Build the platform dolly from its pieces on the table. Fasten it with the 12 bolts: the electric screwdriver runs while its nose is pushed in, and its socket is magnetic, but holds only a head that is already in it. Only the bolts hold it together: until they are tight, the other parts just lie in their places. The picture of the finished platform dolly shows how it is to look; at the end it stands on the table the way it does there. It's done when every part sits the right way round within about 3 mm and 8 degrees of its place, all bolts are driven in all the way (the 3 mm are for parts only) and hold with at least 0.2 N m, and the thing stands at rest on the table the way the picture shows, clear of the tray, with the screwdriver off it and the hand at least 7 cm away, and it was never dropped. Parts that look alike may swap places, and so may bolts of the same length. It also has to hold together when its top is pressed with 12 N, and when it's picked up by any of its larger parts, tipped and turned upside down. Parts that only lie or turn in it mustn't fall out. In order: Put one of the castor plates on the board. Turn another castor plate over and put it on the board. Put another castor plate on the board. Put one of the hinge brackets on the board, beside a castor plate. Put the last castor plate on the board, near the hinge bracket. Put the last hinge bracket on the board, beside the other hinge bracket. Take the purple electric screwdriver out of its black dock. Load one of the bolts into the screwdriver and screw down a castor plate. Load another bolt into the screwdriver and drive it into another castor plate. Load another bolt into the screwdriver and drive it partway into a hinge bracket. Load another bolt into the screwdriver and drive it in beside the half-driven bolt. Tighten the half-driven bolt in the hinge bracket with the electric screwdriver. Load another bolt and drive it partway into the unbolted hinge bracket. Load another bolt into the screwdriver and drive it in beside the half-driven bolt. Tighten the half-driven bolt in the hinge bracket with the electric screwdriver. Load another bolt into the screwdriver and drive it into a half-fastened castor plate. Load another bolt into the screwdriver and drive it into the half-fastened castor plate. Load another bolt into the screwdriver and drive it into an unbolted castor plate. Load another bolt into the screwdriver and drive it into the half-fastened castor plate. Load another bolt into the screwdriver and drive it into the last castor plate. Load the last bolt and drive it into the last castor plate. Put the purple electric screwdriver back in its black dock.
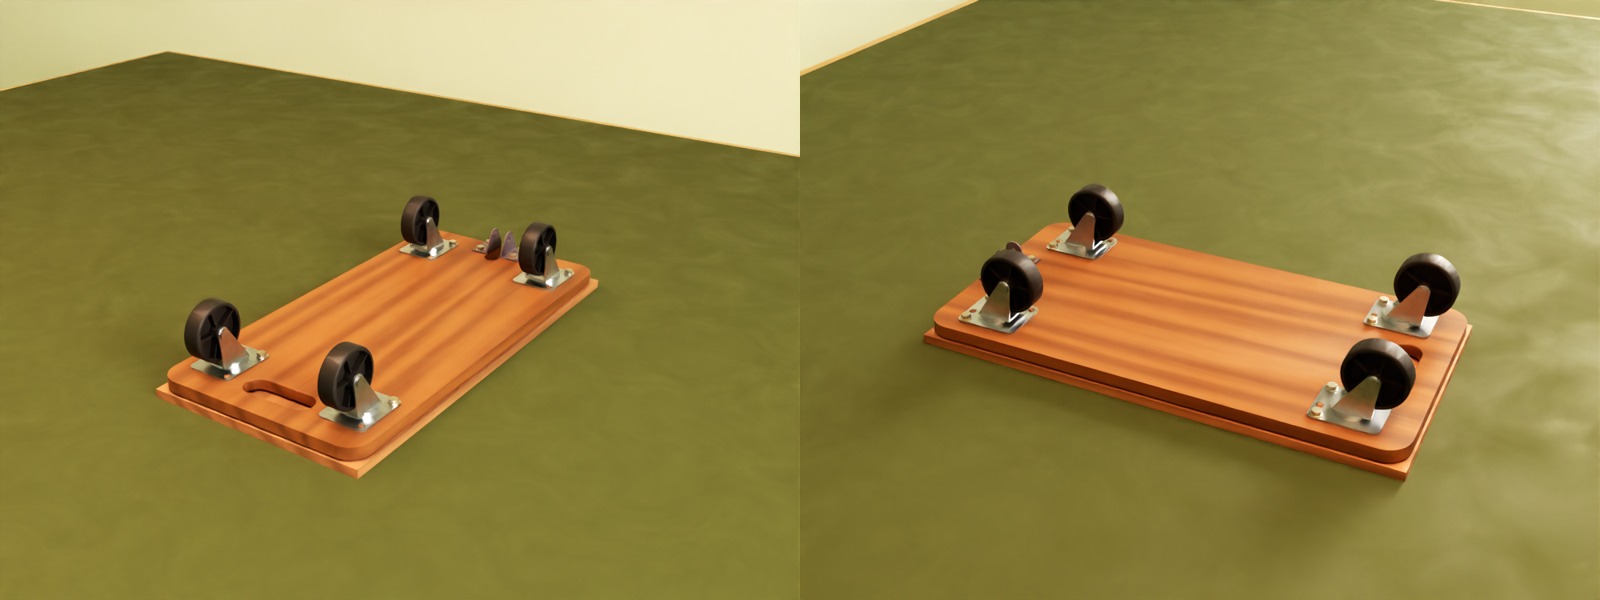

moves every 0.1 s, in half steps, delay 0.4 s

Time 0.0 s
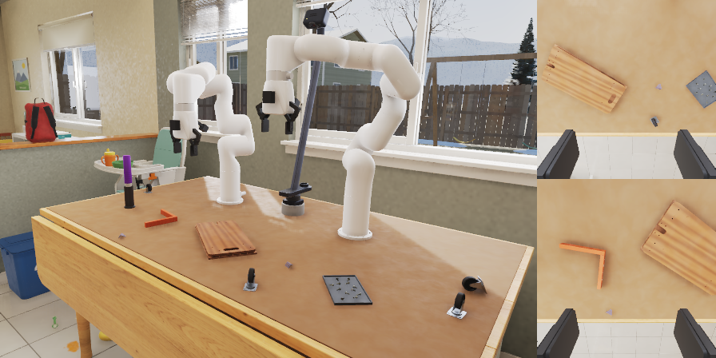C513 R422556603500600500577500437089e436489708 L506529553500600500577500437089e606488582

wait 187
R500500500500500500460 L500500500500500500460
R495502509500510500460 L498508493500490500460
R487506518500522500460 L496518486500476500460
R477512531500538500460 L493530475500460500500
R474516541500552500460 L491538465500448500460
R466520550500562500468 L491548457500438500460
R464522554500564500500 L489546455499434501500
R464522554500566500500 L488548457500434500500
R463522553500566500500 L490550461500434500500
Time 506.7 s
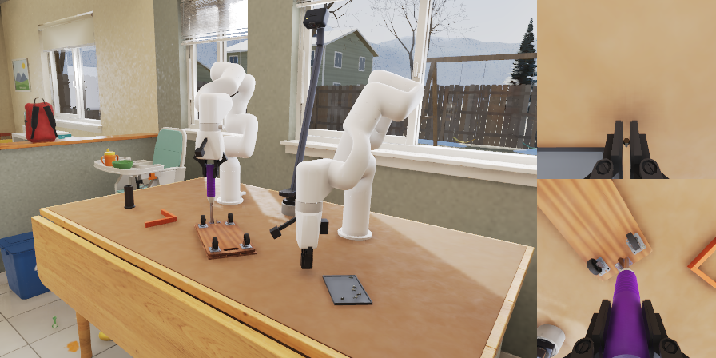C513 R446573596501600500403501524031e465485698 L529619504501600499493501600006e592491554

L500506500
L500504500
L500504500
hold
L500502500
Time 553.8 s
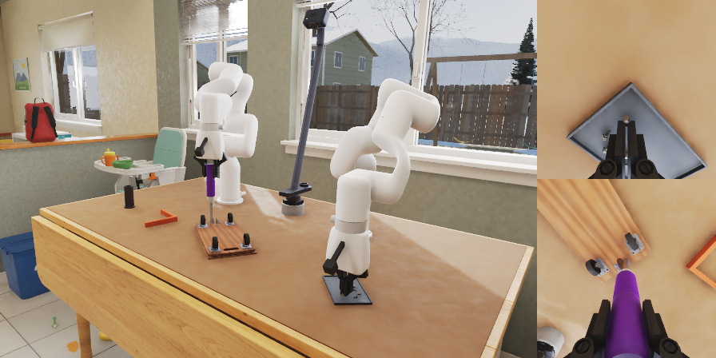C513 R446573597499600499403500525031e462485700 L551619470500600500421500561002e599499543

R500510506
hold
hold
R500512503
hold
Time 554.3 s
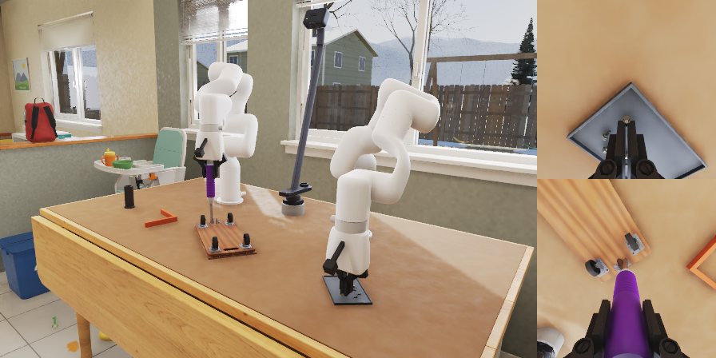C513 R446573597500600499403500525031e462485700 L551619470500600500421500561002e599499543

hold
hold
hold
hold
hold
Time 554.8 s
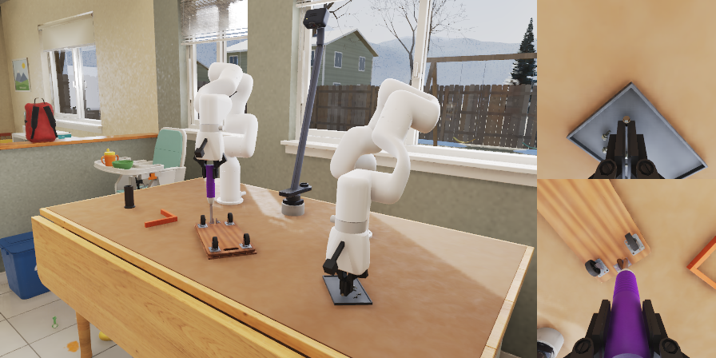C513 R446573597499600499403500525031e462485700 L551619470500600500421500561002e599499543

hold
hold
hold
R500512506
hold
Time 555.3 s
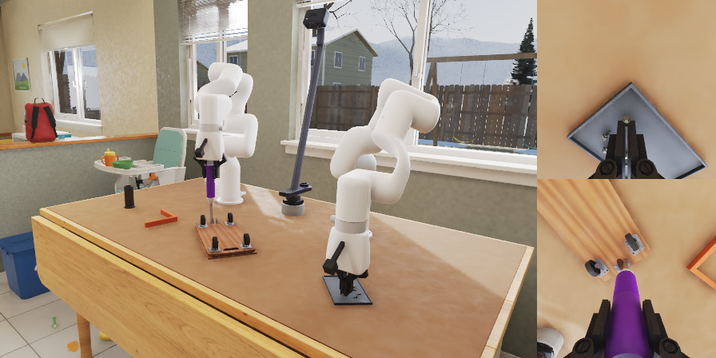C513 R446574597499600499403500525031e462485700 L551619470500600500421500561002e599499543

hold
R500512503
hold
hold
hold
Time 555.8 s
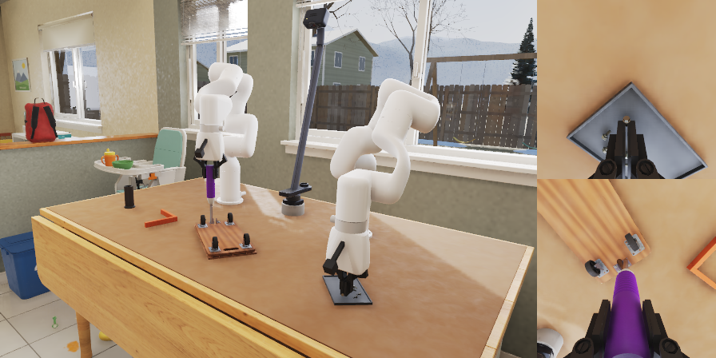C513 R446574597499600498403500525031e462485700 L551619470500600500421500561002e599499543

hold
hold
hold
hold
hold
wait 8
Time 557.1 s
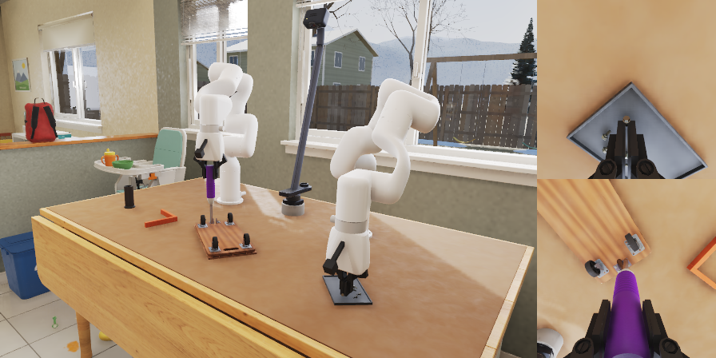C513 R446574596499600499403500525031e462485699 L551619470500600500421500561002e599499543

hold
hold
hold
hold
hold
